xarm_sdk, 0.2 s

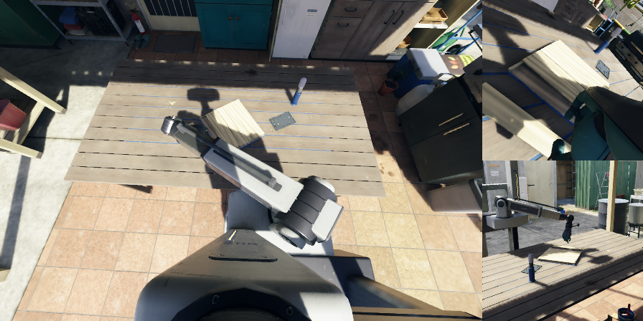R 471 432 57, -4 7 -100, 54 -84 -8, 14, tips 16 24 106, 17 72 105, 7 34 82, -9 30 74, -17 31 65. Base. Camera 9 175 884, 36 1 -93, 3 -100 0
arm.set_servo_cartesian([471.3, 431.9, 56.8, -175.6, -0.1, 33.0])
arm.set_gripper_position(131)
arm.move_thumb(16.2, 23.7, 105.6)
arm.move_index(17.0, 72.3, 105.0)
arm.move_middle(6.9, 33.7, 81.9)
arm.move_ring(-8.6, 30.3, 74.5)
arm.move_little(-16.8, 31.1, 65.3)
base.move(0.0, 0.0, 0.0)

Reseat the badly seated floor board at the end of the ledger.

arm.set_gripper_position(232)
arm.move_thumb(16.2, 17.4, 106.8)
arm.move_index(16.6, 79.1, 105.2)
arm.move_middle(6.6, 36.4, 87.2)
arm.move_ring(-8.7, 31.5, 78.1)
arm.move_little(-17.6, 32.5, 70.7)
